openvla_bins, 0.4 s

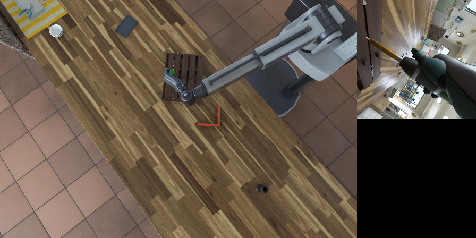R -33 -285 1339, 12 -88 45, -99 -7 14, 0, tips 64 97 78, 21 44 87, 5 34 82, -11 34 77, -28 41 74. Base. Camera 1434, -2 -21 -98

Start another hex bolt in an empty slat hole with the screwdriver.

171 156 112 128 123 107 0 128 128 128 128 128 128 128 128 128 128 128 128 128 128 128 128 128 128
